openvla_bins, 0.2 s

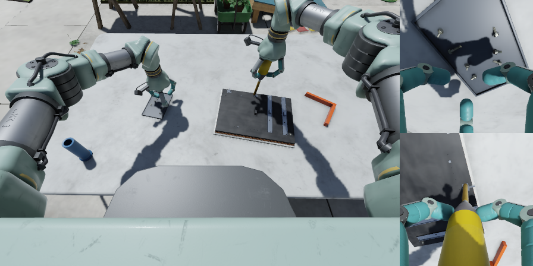R 250 -234 696, 0 52 86, 83 -47 28, 28, tips 0 -25 132, 18 11 132, -17 11 132. L -156 -154 773, 8 46 89, -96 -21 19, 43, tips 0 30 133, 26 -15 133, -26 -15 133. Base. Head 0 59. Camera 1375, 0 -52 -86

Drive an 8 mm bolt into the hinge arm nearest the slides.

128 128 129 128 128 128 23 128 128 128 128 128 128 128 128 128 128 128 128 128 128 128 78 128 128 128 128 128 128 128 128 128 128 128 128 128 128
